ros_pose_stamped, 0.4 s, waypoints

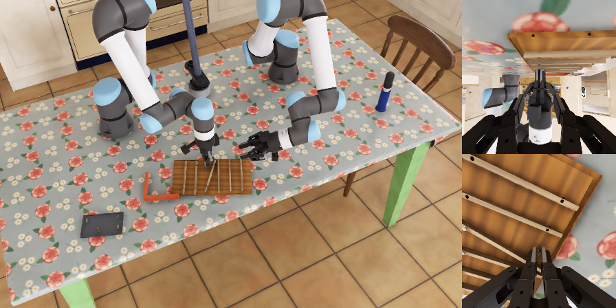R 452 -155 801, 1 0 -100, -100 2 -1, 6. L 512 -17 853, -39 -84 -37, 90 -43 1, 48. Camera 1603 -565 2151, -62 28 -73, 42 91 -1
right_pose: {position: {x: 0.4519, y: -0.1547, z: 0.8006}, orientation: {x: -0.698, y: 0.716, z: -0.004, w: 0.001}}
right_gripper: {position: 0.0056}
left_pose: {position: {x: 0.5116, y: -0.0167, z: 0.8527}, orientation: {x: 0.701, y: 0.443, z: -0.471, w: 0.302}}
left_gripper: {position: 0.0478}

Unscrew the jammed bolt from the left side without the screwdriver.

right_pose: {position: {x: 0.4513, y: -0.1527, z: 0.7956}, orientation: {x: -0.724, y: 0.690, z: 0.000, w: 0.002}}
right_gripper: {position: 0.0014}
left_pose: {position: {x: 0.5115, y: -0.0168, z: 0.8527}, orientation: {x: 0.701, y: 0.442, z: -0.471, w: 0.302}}
